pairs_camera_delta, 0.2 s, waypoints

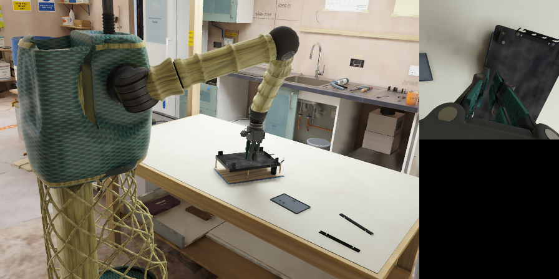R 201 83 1793, -10 94 32, -32 -34 88, 13. Base. Camera 800, 4 -94 -34

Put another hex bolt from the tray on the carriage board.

position x=+27 y=+21 z=-27 rotation rx=-1.1 ry=+3.2 rz=+4.4 | base forward=+0 left=+0 turn_left=+0.0
